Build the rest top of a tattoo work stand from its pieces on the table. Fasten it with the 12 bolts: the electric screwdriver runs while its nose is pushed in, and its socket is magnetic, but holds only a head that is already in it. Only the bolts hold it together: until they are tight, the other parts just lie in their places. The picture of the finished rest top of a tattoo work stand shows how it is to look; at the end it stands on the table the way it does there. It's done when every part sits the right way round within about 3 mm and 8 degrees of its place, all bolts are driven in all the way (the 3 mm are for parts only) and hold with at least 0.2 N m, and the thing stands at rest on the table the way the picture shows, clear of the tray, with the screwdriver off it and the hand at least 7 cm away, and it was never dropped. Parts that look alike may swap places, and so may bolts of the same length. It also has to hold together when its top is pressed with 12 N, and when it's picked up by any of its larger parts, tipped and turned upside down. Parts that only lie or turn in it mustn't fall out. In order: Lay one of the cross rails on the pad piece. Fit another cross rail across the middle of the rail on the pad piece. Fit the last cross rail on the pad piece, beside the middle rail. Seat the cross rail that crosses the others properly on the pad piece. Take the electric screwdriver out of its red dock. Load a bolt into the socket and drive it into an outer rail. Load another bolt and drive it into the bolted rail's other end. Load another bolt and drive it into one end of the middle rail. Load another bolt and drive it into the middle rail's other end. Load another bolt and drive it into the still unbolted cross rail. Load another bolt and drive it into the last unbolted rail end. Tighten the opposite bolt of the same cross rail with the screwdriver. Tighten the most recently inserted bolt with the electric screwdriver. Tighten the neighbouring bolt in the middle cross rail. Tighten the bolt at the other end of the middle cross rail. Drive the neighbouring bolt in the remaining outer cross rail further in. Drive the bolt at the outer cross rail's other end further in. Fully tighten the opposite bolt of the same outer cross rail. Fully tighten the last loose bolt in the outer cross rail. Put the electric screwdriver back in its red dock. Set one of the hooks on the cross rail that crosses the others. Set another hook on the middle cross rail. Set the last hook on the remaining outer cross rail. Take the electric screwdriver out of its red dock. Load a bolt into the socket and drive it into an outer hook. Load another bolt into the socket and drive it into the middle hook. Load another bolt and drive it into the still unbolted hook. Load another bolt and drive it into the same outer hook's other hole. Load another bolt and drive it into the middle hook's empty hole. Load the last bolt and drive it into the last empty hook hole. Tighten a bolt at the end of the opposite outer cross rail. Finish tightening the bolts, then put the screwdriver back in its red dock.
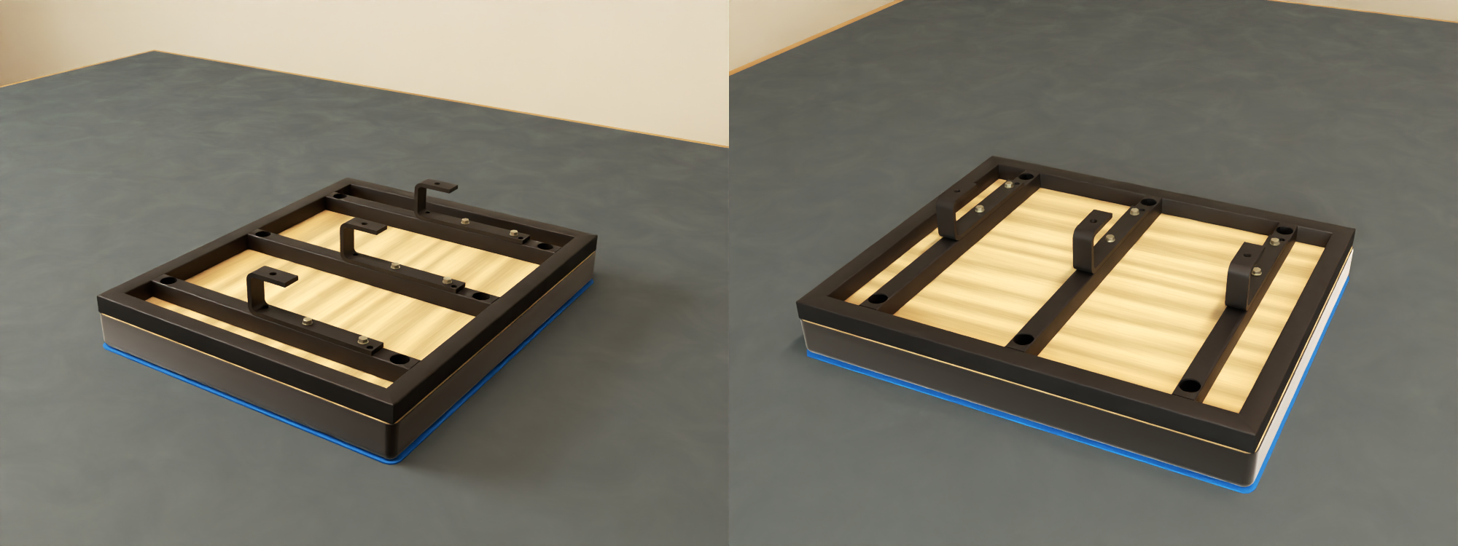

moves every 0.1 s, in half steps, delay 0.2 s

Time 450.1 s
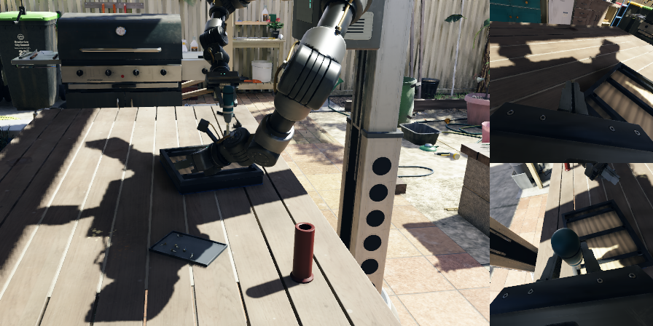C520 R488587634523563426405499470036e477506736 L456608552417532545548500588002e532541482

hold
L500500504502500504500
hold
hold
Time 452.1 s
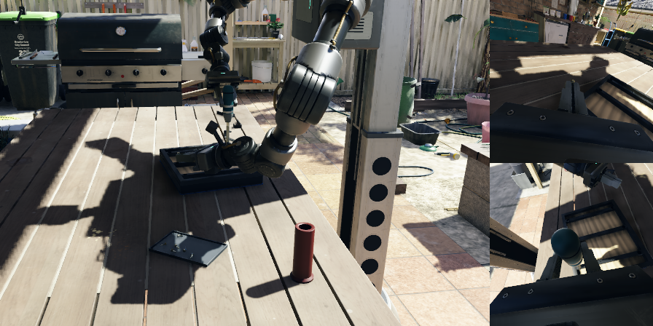C520 R488587634523563426405499470036e476506736 L456606557414521547548500588002e532546486

hold
hold
hold
hold
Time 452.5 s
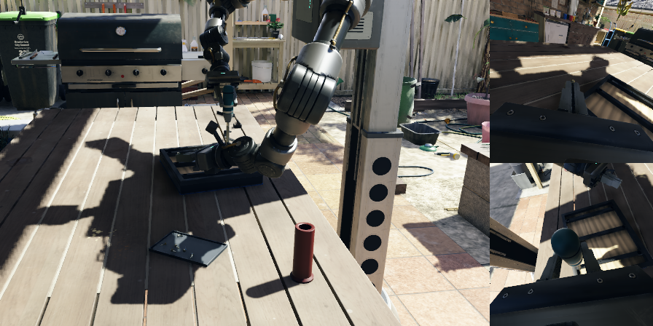C520 R488587634523564426405500470036e476506736 L456606557414521547548500588002e532546486

R502500500
R502498500
hold
hold
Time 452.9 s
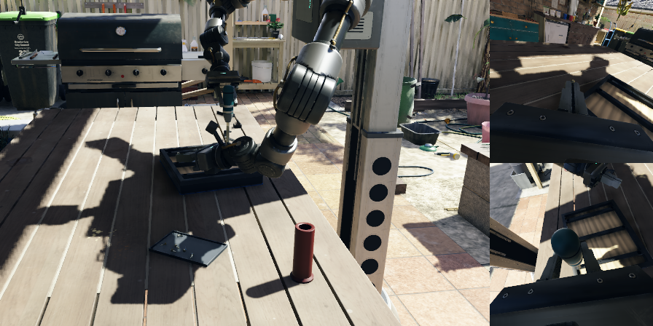C520 R488587634523564426405499470036e476506736 L456606557414521547548500588002e532546486

hold
hold
hold
hold
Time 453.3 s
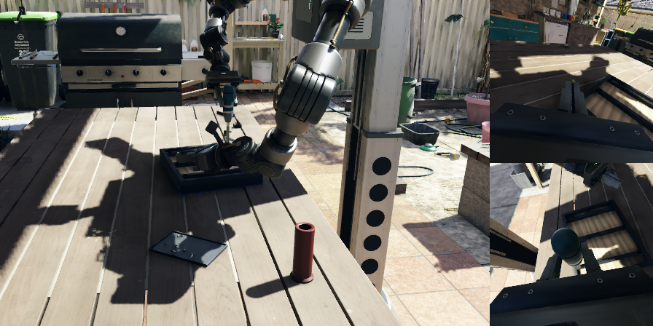C520 R488587634523564426405499470036e476506736 L456606557414521547548500588002e532546486

hold
hold
hold
hold
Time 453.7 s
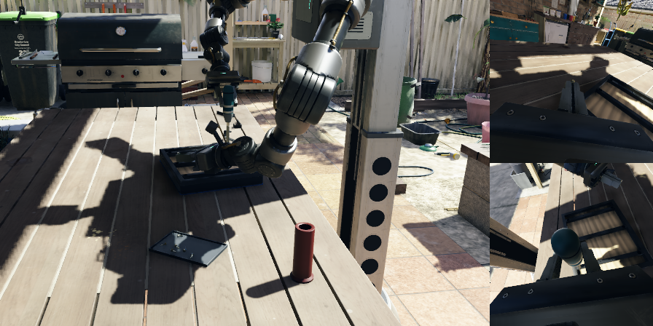C520 R488587634523564426405499470036e476506736 L456606557414521547548500588002e532546486

hold
R500494500
R500488500
R500474500
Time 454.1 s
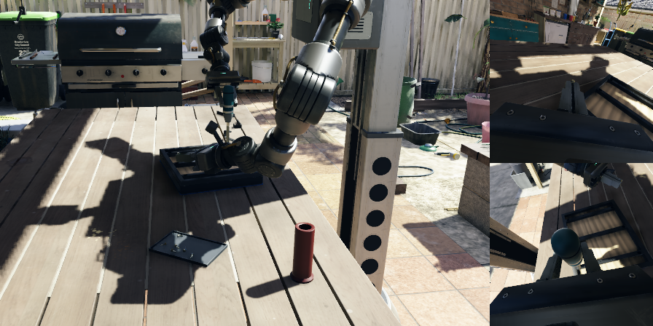C520 R488587634523564426405499470036e476506736 L456606557414521547548500588002e532546486

R500460500
R500442498
R498430494500502500500e496452506
R493428478500506500500
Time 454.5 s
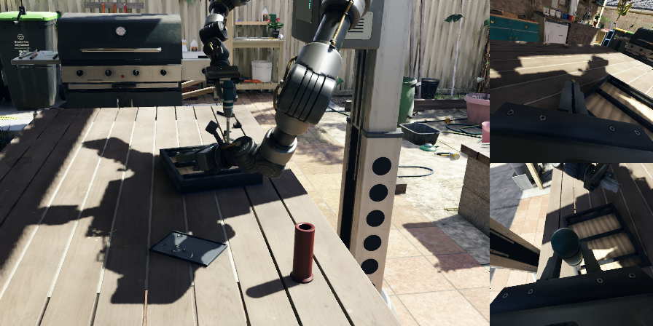C520 R488580633523564426405500470036e477502738 L456606557414521547548500588002e532546486

R487436459500510500500 L500500500
R477448433502514500500
R468460414502518500500
R463470400502522500500
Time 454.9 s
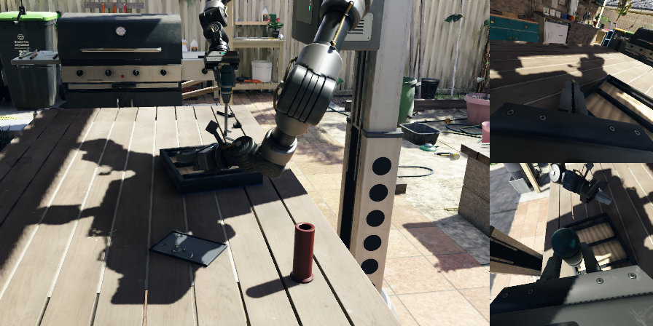C520 R485567626519564426403500476036e473494734 L456606558414521547548500588002e532547486

R463476394500524500500e451492403
R463480392500526500500 Le498498504
R463480394500526502500
R461478392500526502500
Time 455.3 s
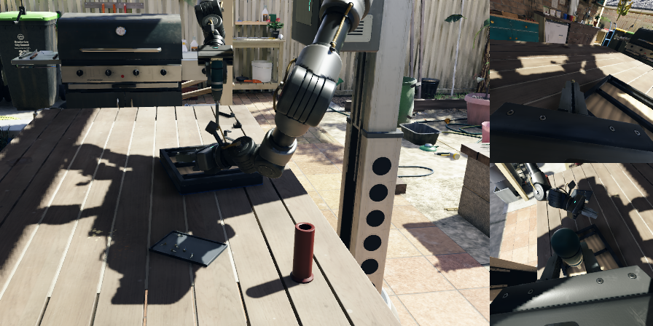C520 R478563606507565425400501491036e463492716 L456607557414521547548500588002e532548485

R461488394500526500500
R461486394498526500500
R461488394498526500500
R463488394498524502500
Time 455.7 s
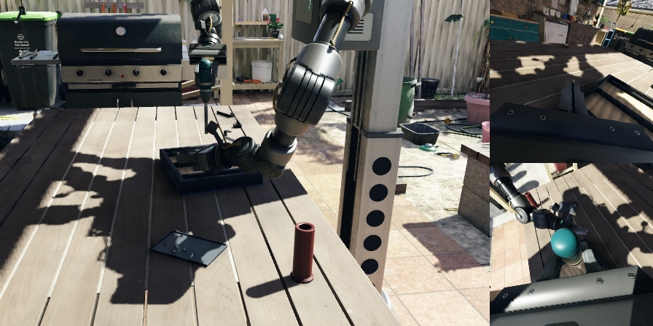C520 R471560588496565425400500506036e459491700 L456606558414521547548500588002e532547486

R463490396498524502500
R463494402498524502500e505498395
R466498412498522500500
R471504432498518500500
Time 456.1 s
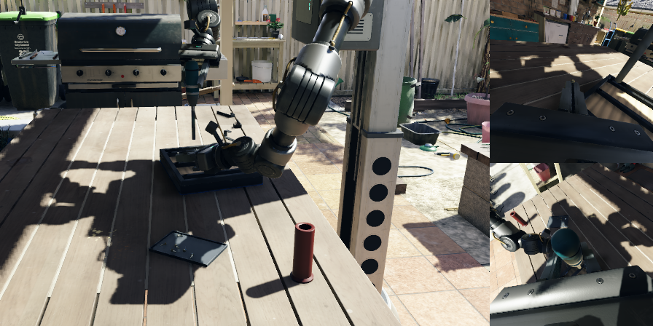C520 R464558567483565426402500522036e457491678 L456606557414521547548500588002e532547486

R481508453498512500500
R489512479498508502500
R496508494
R500506500
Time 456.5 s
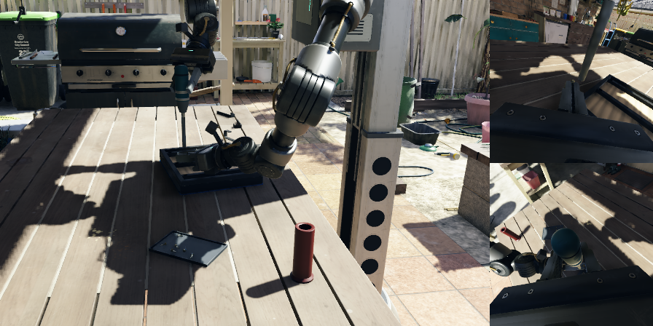C520 R459560553475564427406500533036e459493662 L456606557414521547548500588002e532547486

hold
hold
hold
R500498502
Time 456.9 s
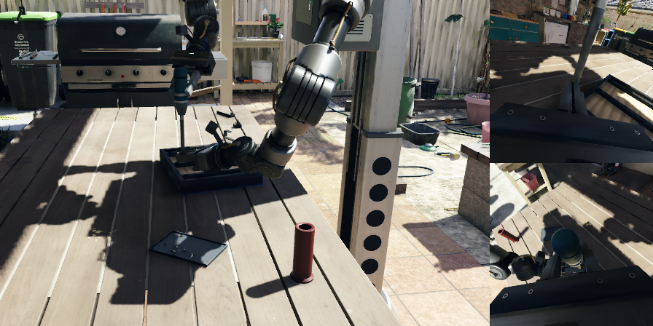C520 R458561553474563427406500534036e460494662 L456606557414521547548500588002e532547486

hold
hold
hold
hold
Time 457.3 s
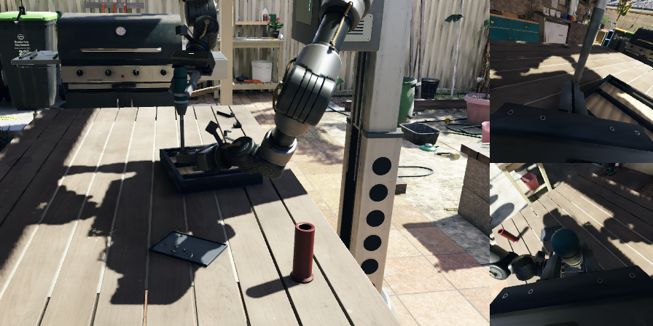C520 R458561553474563427406500534036e460494662 L456606557414521547548500588002e532547486

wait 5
R498498502
R492502505
R486504507
R484506507
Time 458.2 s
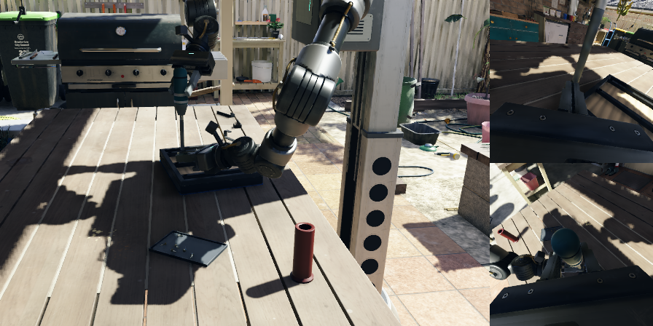C520 R458561554474563427406500534036e459494662 L456606557414521547548500588002e532547486

R486504507
R492506505
R498506502
R500506500
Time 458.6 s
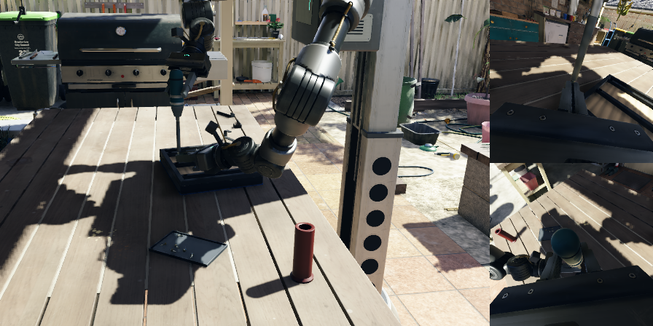C520 R455563555474563427406500534036e459496663 L456606557414521547548500588002e532547486

R502504500 L502498500500500502500
R502504502 L500498500502500504500
R502506502 L500498502503500508500
R500506502 L500496502505500510500
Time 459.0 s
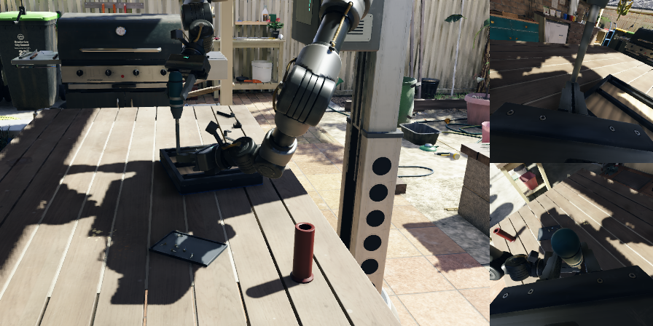C520 R455564555474563427406500534036e459496663 L456607557414520547548500588002e532547486

R500506502 L500496502507500514500
R500508500 L498496500509500515500
R500510500 L498496500509500515500
L498494502509500515500
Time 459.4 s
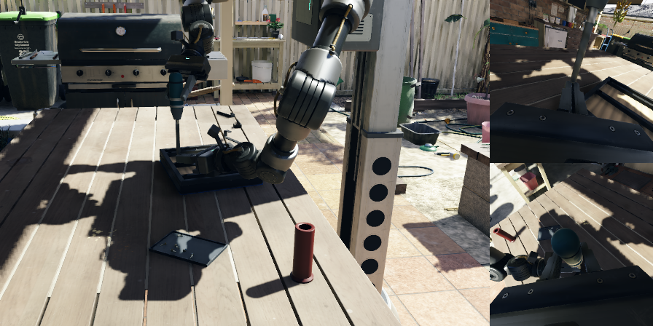C520 R455565555474563427406500533036e459497664 L456607557413513548548500588002e533551489

R502506502 L500494502507500514500
R502504502 L500496502505498510500
L500494500
R500500502 L500494500502500504500
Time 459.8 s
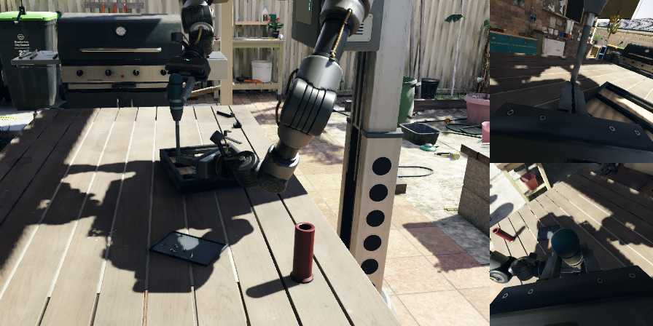C520 R455565555474563427406500534036e459498664 L456607557412504548548500588002e534555492

R502498502
R502496502
hold
hold
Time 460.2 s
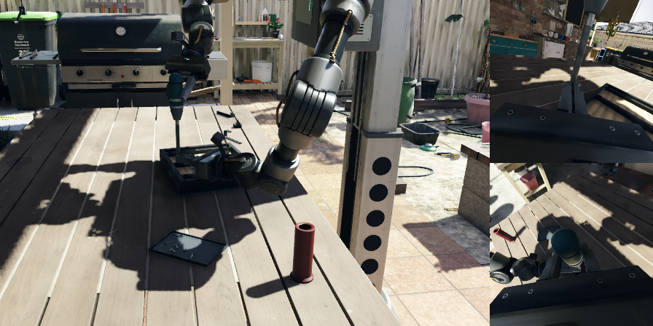C520 R455564555474563427406500534036e459497664 L455606557412502548548500588002e535555493

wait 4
R500498502
R500494502
hold
hold
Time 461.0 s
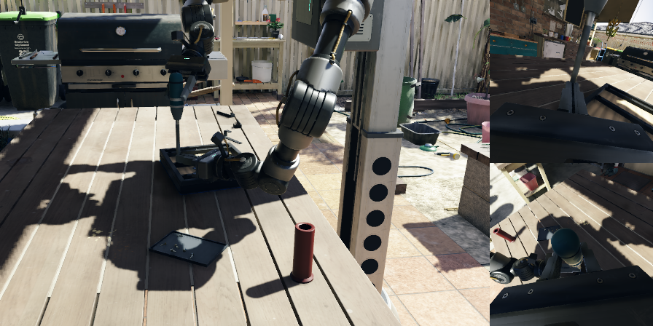C520 R455564555474563427406500534036e459497664 L455606557412502548548500588002e535555493

R502496500
hold
hold
R500496502
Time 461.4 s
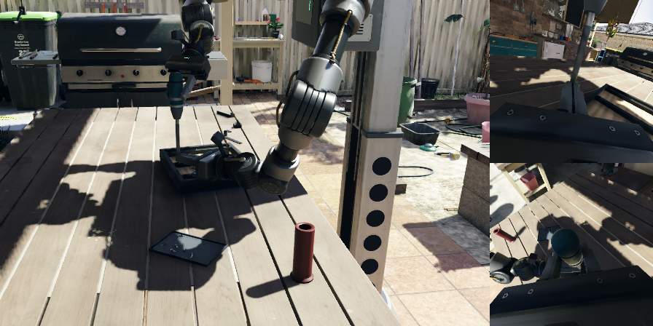C520 R455564555474563427406500533036e459497664 L455606557412501548548500588002e535555493

hold
hold
hold
hold
hold
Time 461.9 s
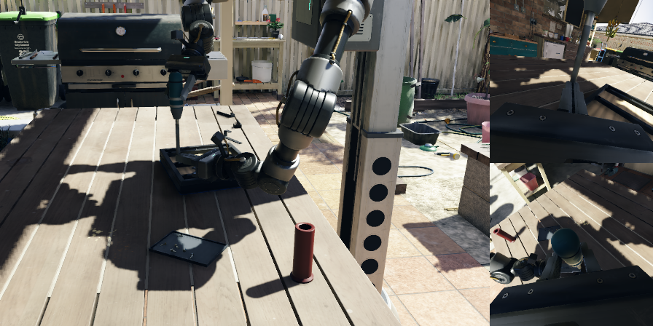C520 R455564555474563427406500534036e459497664 L455606557412501548548500588002e535555493

hold
hold
R502498502
R502500502 L500502500500500500514
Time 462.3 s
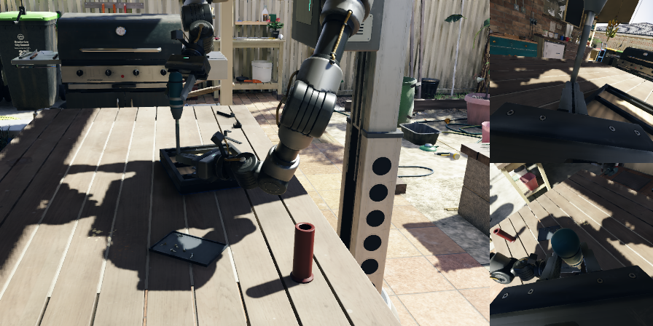C520 R455564555474563427406500534036e459497664 L455606557412501548548500588002e535555493

L500502500500500500512
hold
hold
L502500500
L508500497
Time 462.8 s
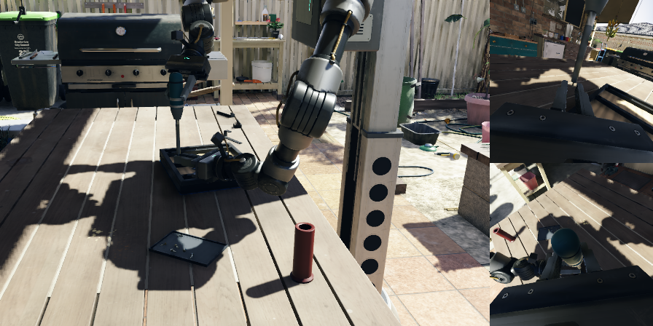C520 R455564555474563427406500534036e459497664 L455606557412501548548500588014e535556493

L516500495500500498500
R500492502 L528500492499498492500
R500488506 L536502492499498480514
R497484518 L540506499499496462500
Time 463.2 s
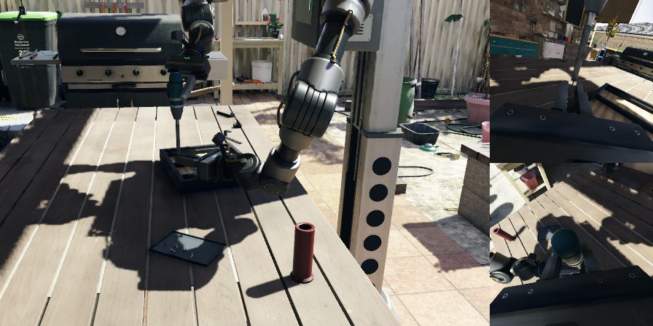C520 R455564555474563427406500533036e459497664 L457607557412502548548499588014e536555491

R492488537 L541510507500494446500
R482492563 L539512519501492430500e483434453
R478498586 L538514525499488422500
R473502602 L538514527496482416500
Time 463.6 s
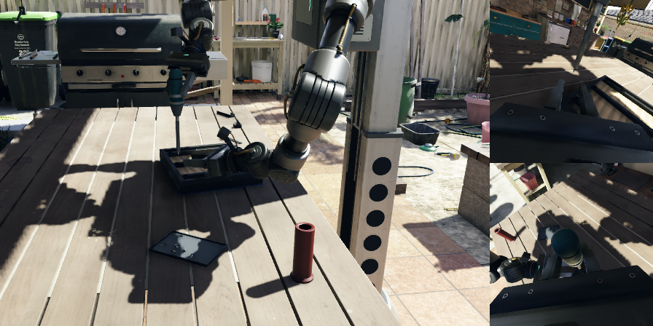C520 R454562559474564427406500534036e458495670 L465608557415527545543486589028e537545482

R473504604500498500500e499494600 L542514527494478418500
R476504592 L535508520491478430500e420440503
R481504575 L531506514490480443500
R483500567 L527504512490480449500
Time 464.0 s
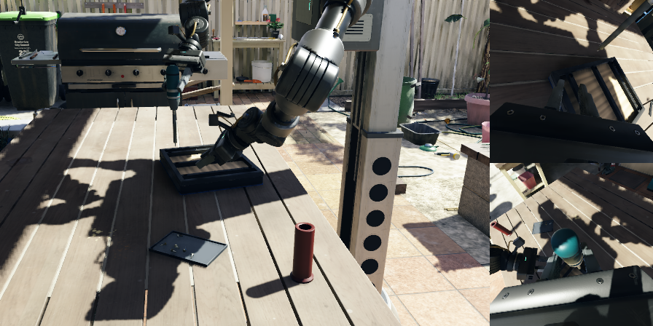C520 R449563579474563427406500533036e458494689 L473611562436569535519471594028e526534479

R483506569 L527508512489478451500
R483502569 L525504512487476451500
R483504569 L525504512485476451500e378456596
R481506577 L529504512481472449500
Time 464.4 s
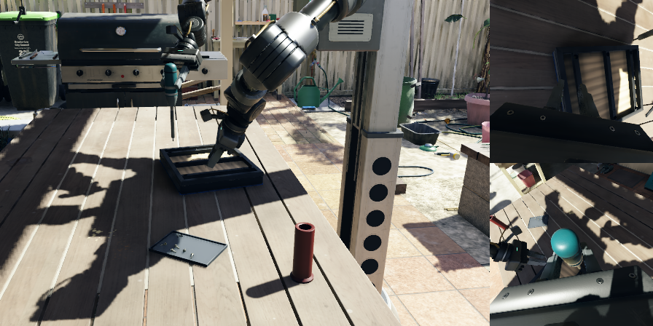C520 R445563592474564427406500533036e460494703 L479612564459588522496474596028e506525489

R478508588 L533502512476470445500
R478518584e527504572 L529498510479472451500
R483530569 L523498508482478465500
R489544541 L512500505489488481500
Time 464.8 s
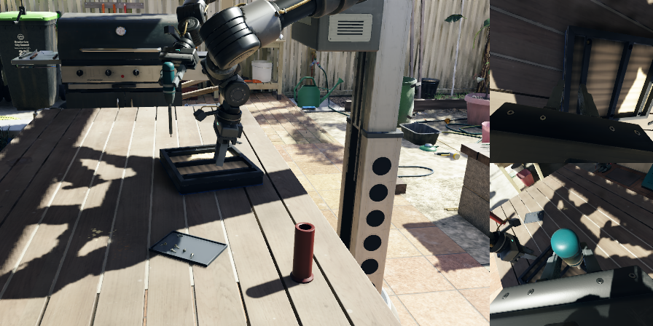C520 R441565608475564427406500533036e464495718 L484613567488599506473490596028e488519508

R495554518 L508502501
R498554504 L502500498500498496500
R500546500
R500532502
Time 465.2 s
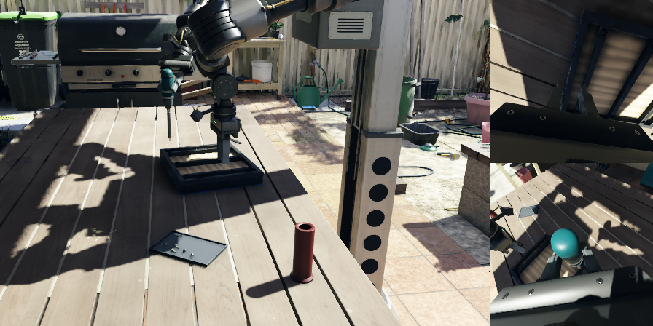C520 R439574616475563427406500533036e467501721 L486612568500600499465500594028e485518513

R502518502
R502506502
hold
hold
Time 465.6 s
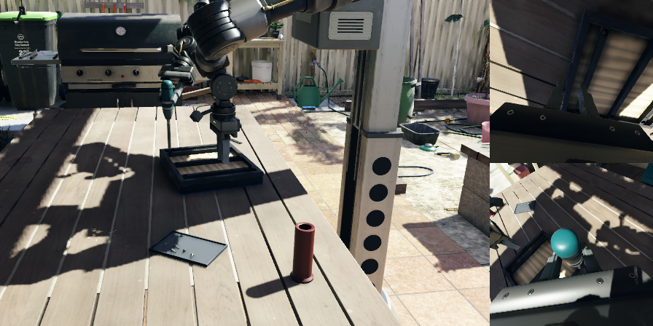C520 R439581616475564427406500533036e467505720 L486612568500600500465500594028e485518513

hold
R500498500
hold
hold
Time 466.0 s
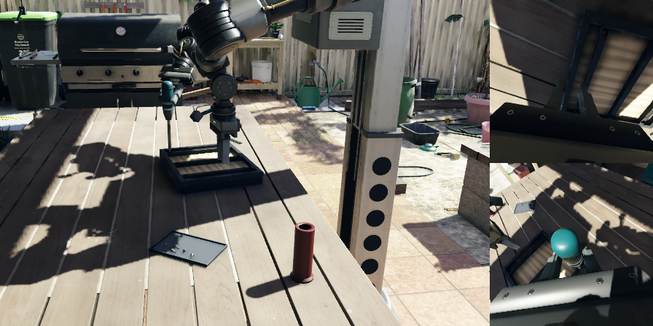C520 R439581616475564427406500533036e467505720 L486612568500600500465500594028e485518513

hold
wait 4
R502502500
R502510500
R502516500
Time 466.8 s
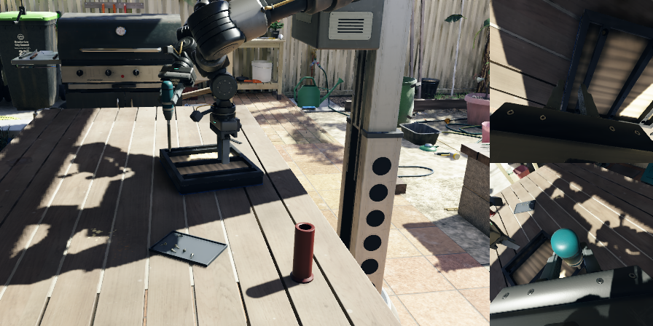C520 R439581616475564427406500533036e467505720 L486612568500600500465500594028e485518513

R502514502
R500510502
R500506502
R502504500
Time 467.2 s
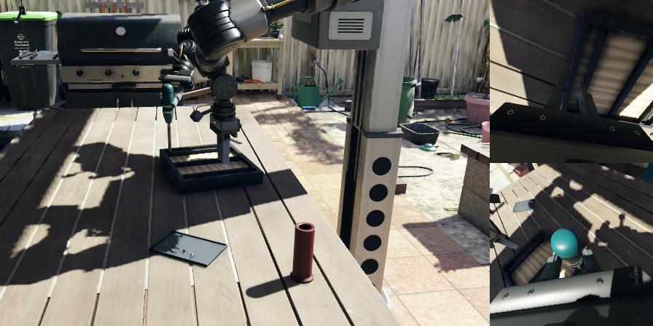C520 R439584616475564427406500533036e467507720 L486612568500600500465500594028e485518513

hold
R502502500
hold
hold
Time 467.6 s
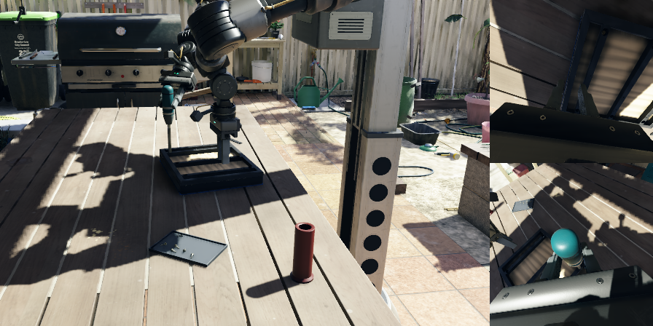C520 R439584616474563427406499533036e467508720 L486612568500600500465500594028e485518513

hold
R500498500500500500500
R500500502
R502502502
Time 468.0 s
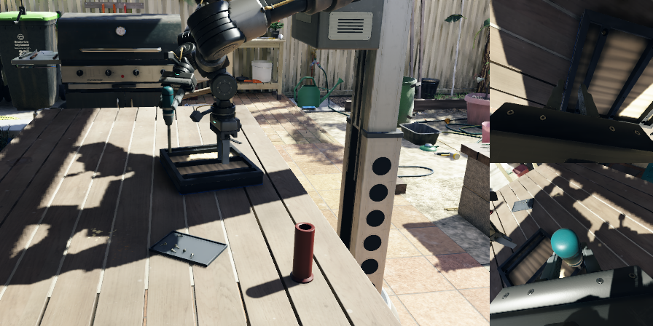C520 R439585616474563427406500533036e467508720 L486613568500600500465500594028e485518513

hold
hold
hold
R500498500
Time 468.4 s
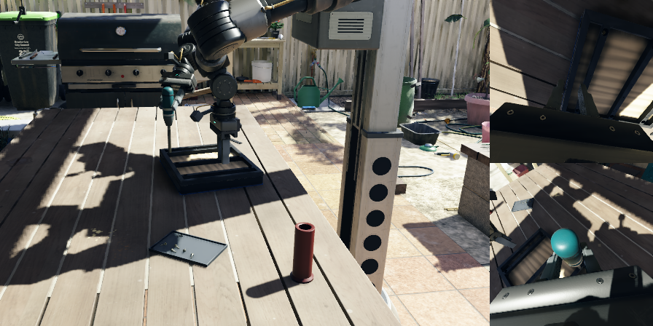C520 R439586616474563427406500533036e467509720 L486612568500600500465500594028e485518513

hold
hold
hold
hold
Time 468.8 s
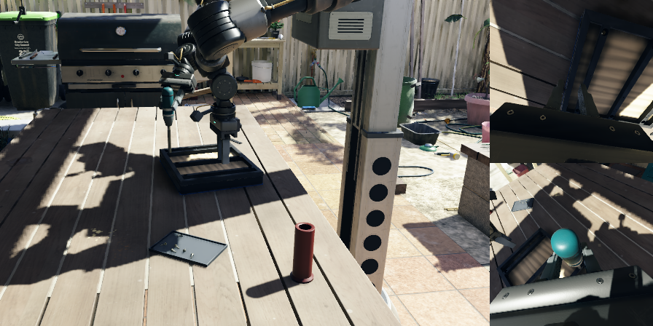C520 R439586616474563427406500533036e467509719 L486612568500600500465500594028e485518513

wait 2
R502500500
R502504500
R502508500
R500512502
R500514502
hold
